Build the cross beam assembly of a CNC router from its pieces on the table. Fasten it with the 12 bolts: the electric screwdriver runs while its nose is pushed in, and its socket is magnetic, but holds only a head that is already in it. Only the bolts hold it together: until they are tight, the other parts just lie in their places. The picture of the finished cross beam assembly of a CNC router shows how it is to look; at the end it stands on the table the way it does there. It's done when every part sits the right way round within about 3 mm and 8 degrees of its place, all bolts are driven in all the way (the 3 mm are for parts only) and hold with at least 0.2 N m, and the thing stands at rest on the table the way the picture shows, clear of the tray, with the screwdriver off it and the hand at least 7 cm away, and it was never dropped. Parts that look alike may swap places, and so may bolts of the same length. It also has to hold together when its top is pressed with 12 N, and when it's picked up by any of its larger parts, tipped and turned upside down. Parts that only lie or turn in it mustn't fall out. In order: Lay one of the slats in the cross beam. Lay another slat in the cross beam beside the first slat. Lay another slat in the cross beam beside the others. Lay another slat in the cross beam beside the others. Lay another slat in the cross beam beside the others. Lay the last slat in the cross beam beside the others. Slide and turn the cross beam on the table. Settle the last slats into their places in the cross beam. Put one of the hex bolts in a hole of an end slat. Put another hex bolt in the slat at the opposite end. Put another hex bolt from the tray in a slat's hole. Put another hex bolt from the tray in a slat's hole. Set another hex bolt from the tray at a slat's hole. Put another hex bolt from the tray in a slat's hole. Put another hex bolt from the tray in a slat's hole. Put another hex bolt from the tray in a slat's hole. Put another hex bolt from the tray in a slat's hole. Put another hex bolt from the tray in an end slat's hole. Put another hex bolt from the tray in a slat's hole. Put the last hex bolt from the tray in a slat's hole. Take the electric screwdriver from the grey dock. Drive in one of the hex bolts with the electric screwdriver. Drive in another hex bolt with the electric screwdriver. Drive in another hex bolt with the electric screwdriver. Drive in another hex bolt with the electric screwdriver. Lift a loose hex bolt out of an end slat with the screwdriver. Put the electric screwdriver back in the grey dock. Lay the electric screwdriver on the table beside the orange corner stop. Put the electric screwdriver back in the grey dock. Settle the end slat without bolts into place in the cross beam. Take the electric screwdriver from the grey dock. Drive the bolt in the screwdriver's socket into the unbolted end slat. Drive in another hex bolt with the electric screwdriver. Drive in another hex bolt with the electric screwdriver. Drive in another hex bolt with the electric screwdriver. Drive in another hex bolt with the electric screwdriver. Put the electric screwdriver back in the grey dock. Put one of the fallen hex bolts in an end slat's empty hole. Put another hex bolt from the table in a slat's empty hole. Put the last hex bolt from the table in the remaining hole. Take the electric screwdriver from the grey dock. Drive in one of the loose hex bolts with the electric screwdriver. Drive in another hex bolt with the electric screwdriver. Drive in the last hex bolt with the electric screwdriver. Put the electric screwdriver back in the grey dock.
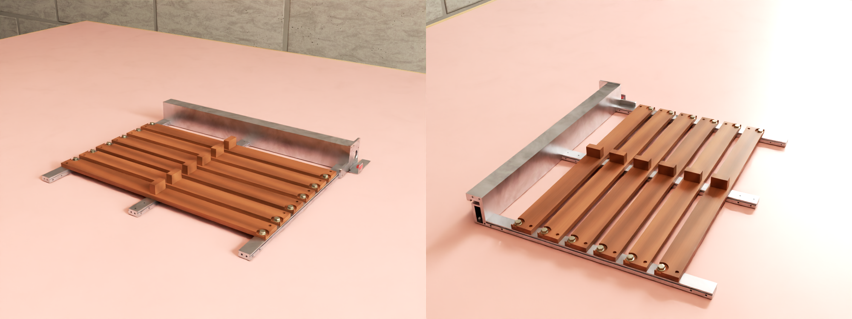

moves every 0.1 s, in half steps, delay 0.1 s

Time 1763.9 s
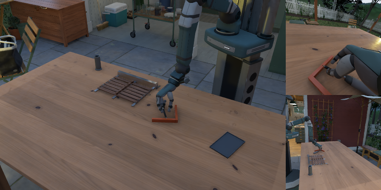C534 R528703525508588453402500483011t515528624i515565625m507544574e562571567

R501486502
R500470504503498501500
R494464522505500502500
R487468543507502501500
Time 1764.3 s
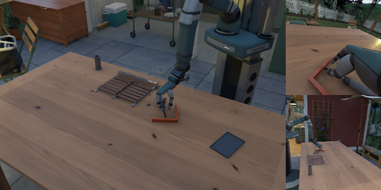C534 R527699526508589455402499482011t515528624i515565625m507544574e563568568

R483478566510504501500
R482488580511506503500
R486496583512506501500
R490498578512506501500
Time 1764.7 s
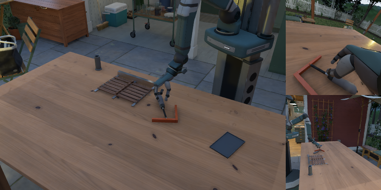C534 R524695541505592461401499486011t515528624i515565625m507544574e562562576

R492498570507506501500
R496496561504508500500
R499498553503508501500
R499498544502508499500
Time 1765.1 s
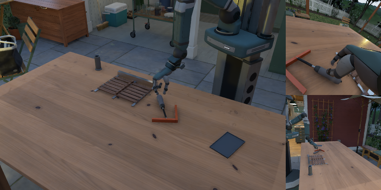C534 R523694556502594465400499492011t515528624i515565625m507544574e559559585

R498498526
R499498510500502500500
R499500503
hold
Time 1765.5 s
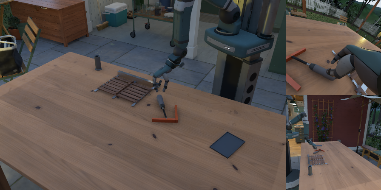C534 R523694559502594466400500494011t515528624i515565625m507544574e558558587

hold
Ri500501501
Rt500496501i500507502m499500504
Rt500484503i500518503m499501520
Rt500473502i500530500m497522542
Rt500466498i504531498m497554545
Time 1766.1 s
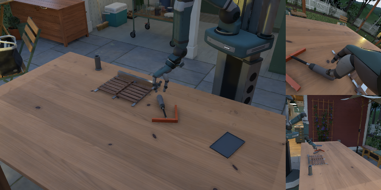C534 R523694560502594466400500494020t515523625i515573627m506543581e558558587

Rt501474496i506522496m499553528
Rm501536508
Rm501518500
hold
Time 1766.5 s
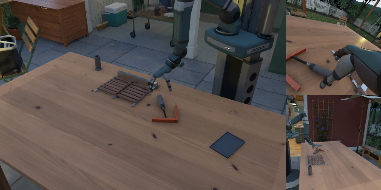C534 R523694560502594466400500494096t515489623i520604624m504597626e558558587

hold
Rt500513502i500488502m500491500
Rt500517502i500483502m500488500
Ri500486501m500489500
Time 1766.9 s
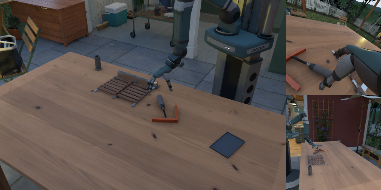C534 R523694560502594466400500494096t516490624i521602625m504604626e558558587

Rt499510500i500490500m500488500
Rt499509500i500492500m500488500
Rt500503500i500497500m500495500
Rt500502500i500497500m500496500
